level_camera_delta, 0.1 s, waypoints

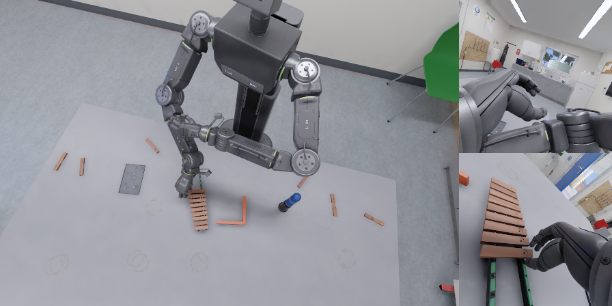R -142 1104 282, 0 100 1, -49 1 -87, 22, tips 12 22 105, 20 57 105, 5 57 105, -8 34 55, -17 33 50. L -158 791 490, -57 29 77, 81 35 47, 32, tips 12 -17 104, 20 -62 106, 6 -62 105, -8 -34 55, -18 -33 50. Base. Camera 1137, 5 92 40, 100 -5 0

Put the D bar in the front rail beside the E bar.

R500500494499499500499t500500500i500500500m500499500l500500500 L499500500500500500501t500500500i500500500r500500499l501500499 B500500500
